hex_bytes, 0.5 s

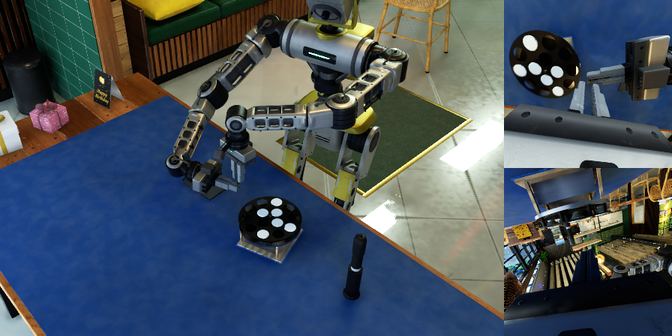R -63 1131 1285, 91 8 -41, 41 0 91, 2. L -51 1086 1282, 0 100 -1, -65 0 76, 13. Base. Camera 1280, -1 64 77, 100 1 0

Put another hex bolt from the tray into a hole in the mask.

800800800800800800FFF7F38128D9800800800CA5800800800
